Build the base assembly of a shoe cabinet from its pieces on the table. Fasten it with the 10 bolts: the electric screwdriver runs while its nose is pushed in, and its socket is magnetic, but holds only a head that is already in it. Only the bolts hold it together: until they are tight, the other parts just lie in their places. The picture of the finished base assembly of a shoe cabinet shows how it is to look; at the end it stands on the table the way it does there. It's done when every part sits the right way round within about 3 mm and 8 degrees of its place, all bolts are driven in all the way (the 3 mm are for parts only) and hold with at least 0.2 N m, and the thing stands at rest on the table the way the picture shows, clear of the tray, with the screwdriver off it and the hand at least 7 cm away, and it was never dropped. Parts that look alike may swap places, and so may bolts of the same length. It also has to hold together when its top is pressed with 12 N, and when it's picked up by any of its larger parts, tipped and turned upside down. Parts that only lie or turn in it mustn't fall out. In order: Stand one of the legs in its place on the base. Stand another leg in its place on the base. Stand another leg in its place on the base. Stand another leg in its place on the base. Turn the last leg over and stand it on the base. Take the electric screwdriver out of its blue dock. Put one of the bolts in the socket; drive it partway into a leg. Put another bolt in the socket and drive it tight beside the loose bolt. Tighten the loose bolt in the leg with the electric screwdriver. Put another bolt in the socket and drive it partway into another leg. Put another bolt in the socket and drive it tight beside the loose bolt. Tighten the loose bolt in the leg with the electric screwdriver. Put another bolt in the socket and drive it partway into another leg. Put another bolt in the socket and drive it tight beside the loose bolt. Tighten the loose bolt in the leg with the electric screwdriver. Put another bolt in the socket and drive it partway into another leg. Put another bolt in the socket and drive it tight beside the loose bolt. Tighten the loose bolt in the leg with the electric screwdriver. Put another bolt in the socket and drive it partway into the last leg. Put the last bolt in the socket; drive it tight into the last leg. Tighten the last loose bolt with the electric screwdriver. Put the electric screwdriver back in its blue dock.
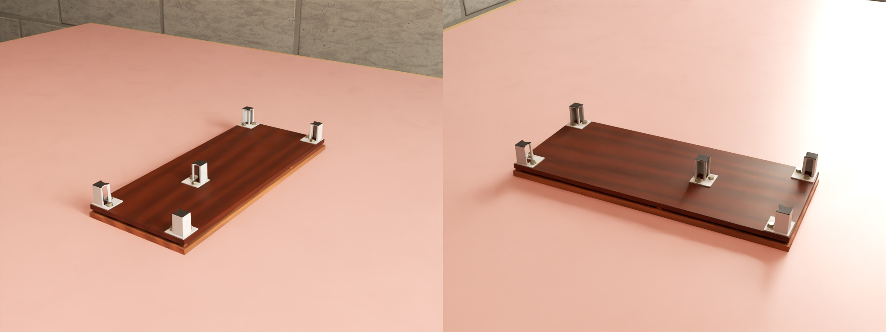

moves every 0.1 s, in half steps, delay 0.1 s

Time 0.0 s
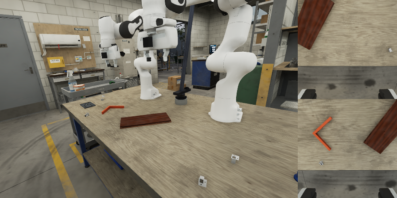C518 R435518492500600500566500425080e500440590 L505510407500600500567500425080e611440460

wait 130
R498502499500500500481 L501502498500500500480
R493506500 L503508495
R487514501501498498462 L506516487500498500461
R477526502501494498500 L508528477500496500500
R466536502501492498473 L512540467499494502477
R454546501501492498500 L518556454499492502500
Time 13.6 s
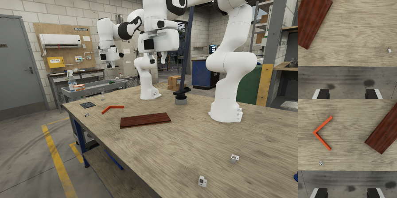C518 R432522492501600500568500427036e496440587 L506514403499600500568500427034e610439459

R447554501504490498500 L523566446499490502500
R441560502504490498500 L525572440499490502500
R437562502502490497500 L525572440496490502500
R435566501502488497500 L527578436496490502500
R432572501504486498500 L528582435497490501500
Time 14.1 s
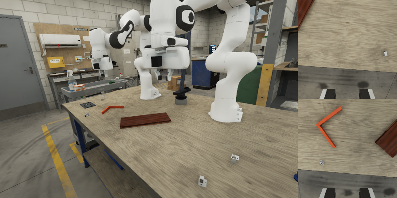C518 R418535493503600503574500433030e485440579 L511530390498600499573500432030e606439455

R428574501504486498500 L529584433499488502500
R424578503504488498500 L527584432498488503500
R426578504504488498500 L529584433496488502500
R426576504504486498500 L528582435496490502500
R425574502503486499500 L528580435496490502500
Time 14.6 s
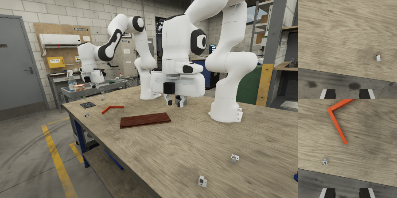C518 R399554493506600508582500443030e466445567 L519552373497600497580500440030e596441443

R422574502504488498500 L529582433496488502500
R425574502504488498500 L529582433496488502500
R430574502504488498500 L530580436496488502500
R440572504506488499500 L524578441496490502500
R451570506508490498500 L518574450495492504500
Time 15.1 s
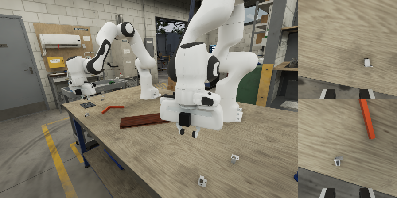C518 R380574494508599513588499453030e447457557 L527573356496600495586500448030e585447427

R465558503509492497500 L515564462493494503500
R475544503509496497500 L507550474493496503500
R486528500507498497500 L503534488
R497518498506500499500 L503522495496500502500
R501508498 L499508497
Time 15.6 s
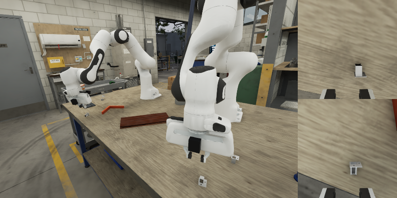C518 R371588495510597521591499459030e437469550 L530588347495599491588500452030e577455415

hold
hold
hold
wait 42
R501504498505500496500
R503508499512500493500
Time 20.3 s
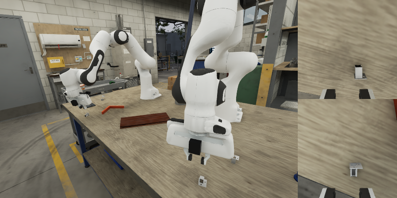C518 R371589494510597522591500458030e437469550 L530589347494599489588500452030e577455415

R506516499524500489500
R507522497533500486500
R509530494544498481500
R507534497547498478500
R509536497545500479500
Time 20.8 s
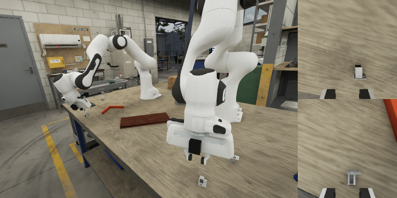C518 R372593494520588543591500459030e433481541 L530589347494599489588500452030e577455415

R507532500537500483500
R504528500526500489500
R503522499516500494500
R502514501
R500508500
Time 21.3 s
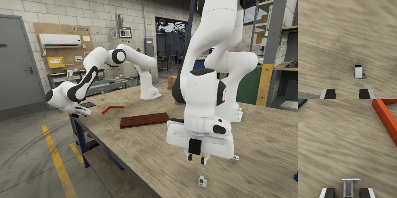C518 R374601493531569566591499458030e431505531 L530589347494599489588500452030e577455415

R498506499
hold
hold
hold
hold
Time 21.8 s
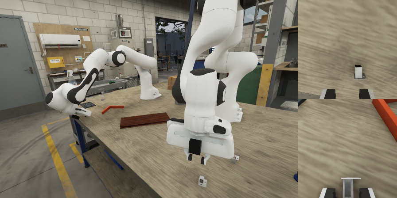C518 R374602493531569566591500458030e430506531 L530589347494599489588500452030e577455415

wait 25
R500500500500500500496
hold
R500500500500500500496
R500500500500500500496
R500500500500500500496
R500500500500500500496
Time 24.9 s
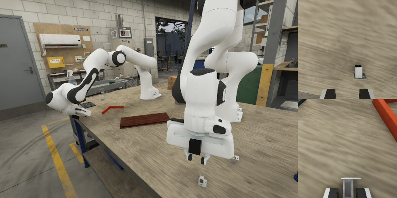C518 R374602493531569566591500458020e430506531 L530589347494599489588500452030e577455415

R500500500500500500496
R500500500500500500496
R500500500500500500496
R500500500500500500496
R500500500500500500497
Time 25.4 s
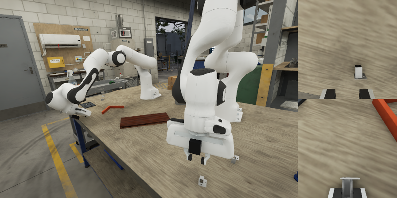C518 R374602493531569566591500458012e430506531 L530589347494599489588500452030e577455415

hold
hold
R500494500499500502500
R500488500495500504500
R498484499483500508500
R497484498470500514500
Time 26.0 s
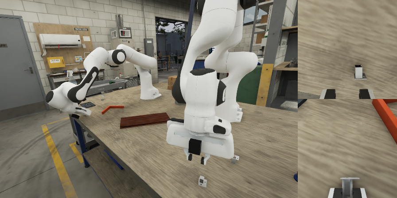C518 R374600493529573562591500459012e431500533 L530589347494599489588500452030e577455415

R495484497455500521500
R497486493445500526500
R499488494438500529500
R499492494435500530500
R499496494435500530500
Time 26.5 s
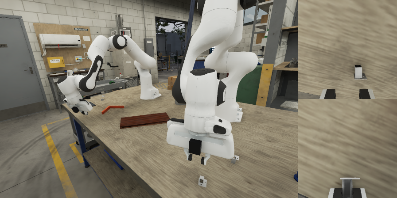C518 R373597492512595527591501459012e434478543 L530589347494599490588500452030e577455415

R499498494437500528500
R499500494435500527500
R498502496437500528500
R497504498439500527500
R498504496445500526500
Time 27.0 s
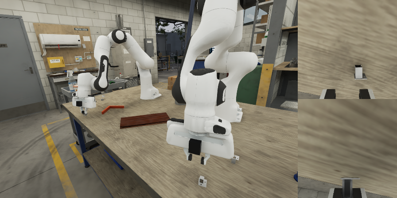C518 R373597491485594468591501459012e430469561 L530589347494599489588500452030e577455415

R495506497456502519497
R499508494468500513500
R498512496481500507500
R500514500
R501510498
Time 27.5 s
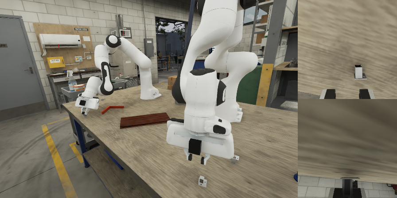C518 R372599490475581448591501458012e420478571 L530589347494599489588500452030e577455415

R500508504
hold
R502506504
R502506504
R502506504
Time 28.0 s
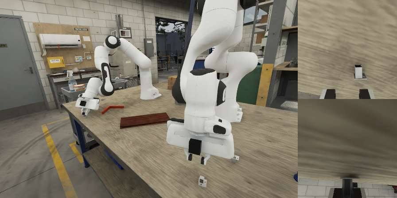C518 R372600491475581447591501458012e419480571 L530589347494599489588500452030e577455415

hold
R502506501
hold
hold
hold
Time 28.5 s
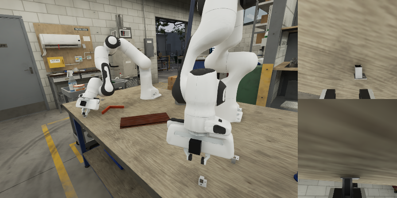C518 R373600491475581447591501458012e419480571 L530589347494599489588500452030e577455415

hold
hold
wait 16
R502504501
R502502501501500498518
hold
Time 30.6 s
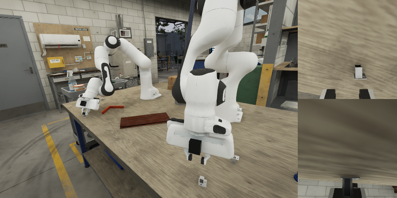C518 R373600491475581447591501458012e419480572 L530589347494599489588500452030e577455415

hold
hold
R500500500503500499500
R500500500508500498500
R498502499516500494500
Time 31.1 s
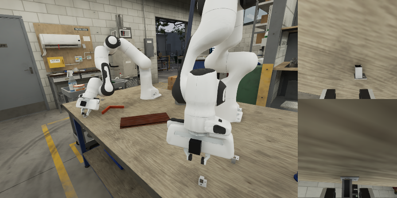C518 R373600491476582448591500458030e419480571 L530589347494599489588500452030e577455415

R499502497525500487500
R499502497537500483500
R499502497546498480500
R499500497550500478500e553476432
R498498499547500478500
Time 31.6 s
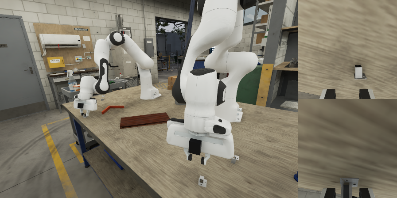C518 R373602491488596474591500459030e429472559 L530589347494599489588500452030e577455415

R498496499539500485500
R500498500528500490500
R500500500519500493500
hold
hold
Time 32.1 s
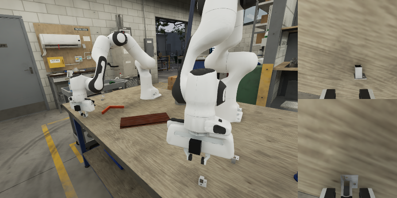C518 R372601490500600500591501459030e434472549 L530589347494599489588500452030e577455415

hold
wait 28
R500500500500500500495
hold
R500500500500500500495
R500500500500500500495
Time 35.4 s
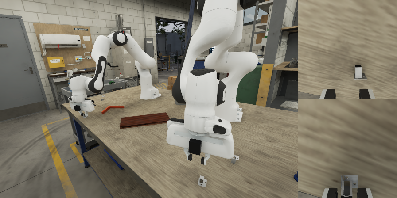C518 R372601490500600500591501459024e434472549 L530589347494599489588500452030e577455415

hold
R500500500500500500495
hold
R500500500500500500495
hold
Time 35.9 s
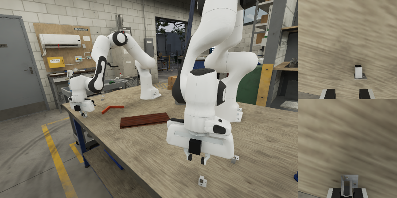C518 R372601490500600500591501459012e434472549 L530589347494599489588500452030e577455415

R500500500500500500496
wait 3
R502494501
R502486501
R508476498500504500500
R519472493501508498500
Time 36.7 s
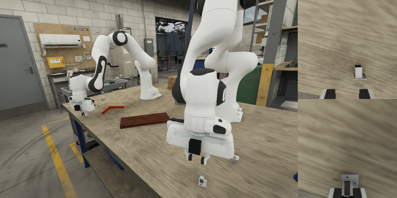C518 R373600490499600500591501459012e435471550 L530589347494599489588500452030e577455415

R536468485500514500500
R551468480500520500500
R568474475500528500500
R585482472501534498500
R597488468501538498500
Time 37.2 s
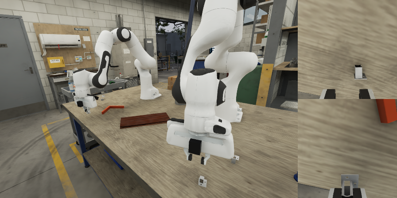C518 R386592486500600500581500442012e445463549 L530589347494599489588500452030e577455415

R597488468500538500500
R597490468500538500500
R598488466500538500500
R600488467500540500500
R602488468500540500500
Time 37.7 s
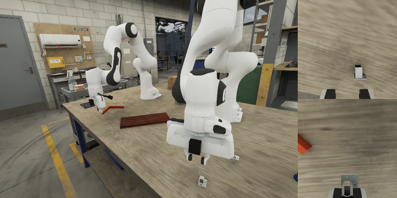C518 R409590478500600500558500419012e456458546 L530589347494599489588500452030e577455415

R603492466501538498500
R599492464501538498500
R584498469500534500500
R572502473500528500500
R555508481500520500500
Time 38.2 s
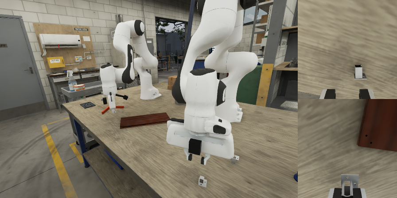C518 R436587469499600500523500403012e469455543 L530589347494599489588500452030e577455415

R538512489500514500500
R519514496498508499500
R507514497
R501508498
hold
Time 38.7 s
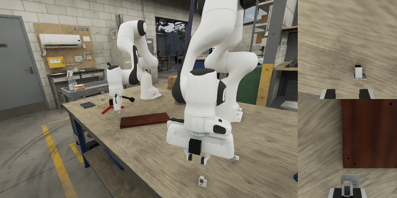C518 R443590467500600499514499401012e471456541 L530589347494599489588500452030e577455415

hold
R500500500
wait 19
R503506499
R510526499500502500500
R518544502e505522470
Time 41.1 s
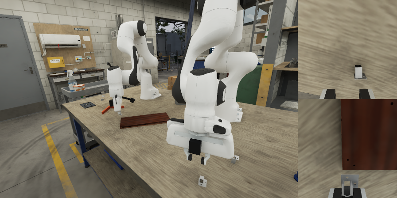C518 R444592467500600499514499401012e470456541 L530589347494599489588500452030e577455415

R516542501
R507520500
R502504501
hold
hold
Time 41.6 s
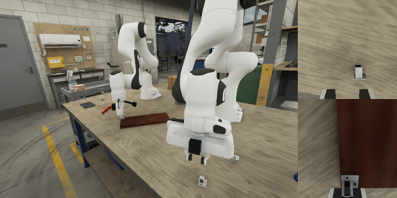C518 R446598467500600499513499401012e471460536 L530589347494599489588500452030e577455415

hold
R500502500
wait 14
R500502500498500499515
R500502500498500499514
hold
hold
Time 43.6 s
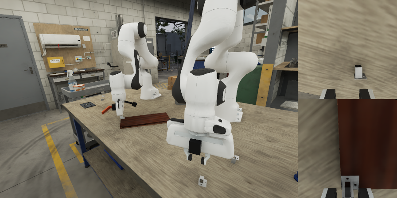C518 R446598467500600499513499401026e471460536 L530589347494599489588500452030e577455415

hold
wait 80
R500496500
R500488500502500501500
R498474499
R496464502
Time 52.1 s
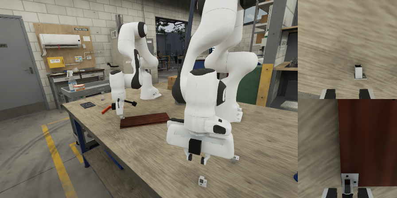C518 R446596467500600499513499401026e471459537 L530589347494599489588500452030e577455415

R491460513500500500505
R486458529500498500500
R477466547502496501503
R465476561502494501500
R458488575502492501500
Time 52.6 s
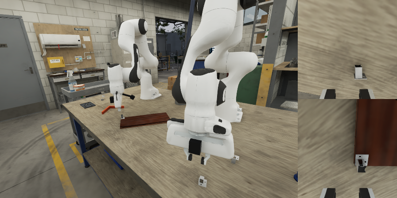C518 R442587474499600499516499401029e473452546 L530589347494599489588500452030e577455415

R452494586500492500500
R449498593500492500500
R445496596502492501500
R445496596502492501500
R444496597502494501500
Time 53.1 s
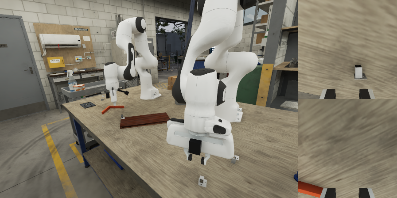C518 R427585500498600499524500403029e470446559 L530589347494599489588500452030e577455415

R447498599502494501500
R449500598500492500500
R450500596500492500500
R446500594501494503500
R446498594501494503500
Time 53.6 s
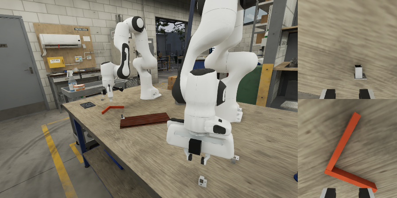C518 R415585523498600499531499405029e468444567 L530589347494599489588500452030e577455415

R448498595502492501500
R448496595502492501500
R445496596502492501500
R444496594501494503500
R445498593501494503500
